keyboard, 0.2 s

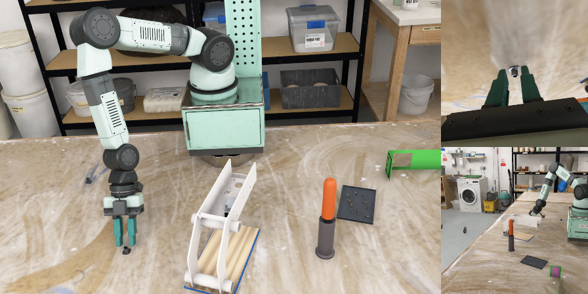R -313 792 813, -2 87 -50, 100 0 -3, 24. Camera 1579, -4 54 84, 100 8 0

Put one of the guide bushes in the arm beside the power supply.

> f4
